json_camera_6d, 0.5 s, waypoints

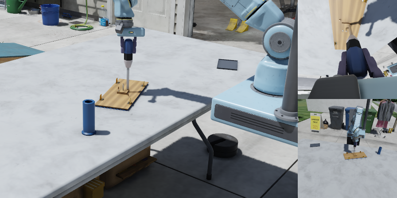R -95 -189 1809, -2 98 21, 100 1 7, 33. Base. Camera 680, 4 -93 -37
{"arm": {"position": [-0.095, -0.189, 1.809], "rotation": [-0.068, -0.211, 0.975, 0.997, 0.008, 0.072], "gripper": 0.033}, "base": [0.000, 0.000, 0.000]}

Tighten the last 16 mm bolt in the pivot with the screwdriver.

{"arm": {"position": [-0.097, -0.183, 1.811], "rotation": [-0.068, -0.205, 0.976, 0.997, 0.011, 0.072], "gripper": 0.000}, "base": [0.000, 0.000, 0.000]}
